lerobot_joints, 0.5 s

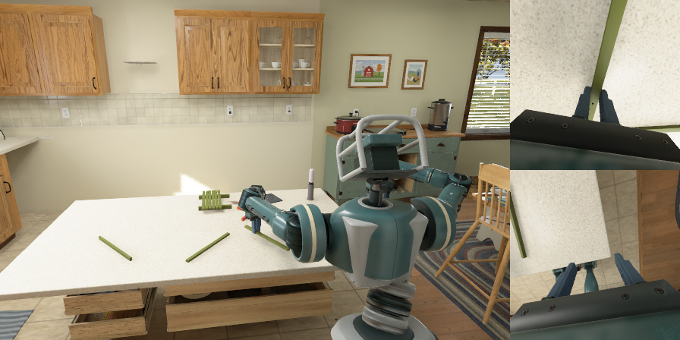R joints 107 55 -93 101 -78 99 -132, 454 -268 988, -1 0 -100, -2 -100 0, 70. L joints 92 25 -113 45 -72 75 49, 622 277 817, 0 0 -100, -52 85 0, 17. Torso joints 318. Base. Camera -814 510 1568, 95 -15 -29, -15 -99 0
{"right_j1.pos": 106.5, "right_j2.pos": 54.7, "right_j3.pos": -92.9, "right_j4.pos": 100.9, "right_j5.pos": -78.2, "right_j6.pos": 98.9, "right_j7.pos": -132.3, "right_grip.pos": 63, "left_j1.pos": 92.0, "left_j2.pos": 25.3, "left_j3.pos": -113.5, "left_j4.pos": 45.4, "left_j5.pos": -72.4, "left_j6.pos": 75.4, "left_j7.pos": 48.8, "left_grip.pos": 15, "t1.pos": 318.1, "forward.pos": 0.0, "left.pos": 0.0, "turn_left.pos": 0.0}

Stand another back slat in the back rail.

{"right_j1.pos": 100.9, "right_j2.pos": 36.3, "right_j3.pos": -96.4, "right_j4.pos": 89.8, "right_j5.pos": -81.1, "right_j6.pos": 90.3, "right_j7.pos": -119.3, "right_grip.pos": 36, "left_j1.pos": 98.8, "left_j2.pos": 35.6, "left_j3.pos": -111.5, "left_j4.pos": 64.2, "left_j5.pos": -76.2, "left_j6.pos": 79.1, "left_j7.pos": 15.0, "left_grip.pos": 0, "t1.pos": 316.6, "forward.pos": 0.0, "left.pos": -0.1, "turn_left.pos": 0.0}
